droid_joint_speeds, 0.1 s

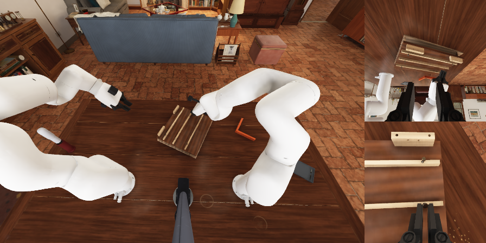R joints 48 16 -17 131 82 18 72, 518 -63 86, 31 46 -83, 89 -46 7, 6. L joints 24 -20 -42 134 26 74 65, 414 328 250, 0 -64 -77, 100 0 0, 30. Camera -87 2 799, 59 2 -81, 3 -100 0

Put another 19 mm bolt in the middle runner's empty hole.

[-0.01, 0.03, 0.01, -0.01, 0.06, 0.00, -0.05, 0.96, 0.00, 0.00, 0.00, 0.00, 0.00, 0.00, 0.00, 0.67]
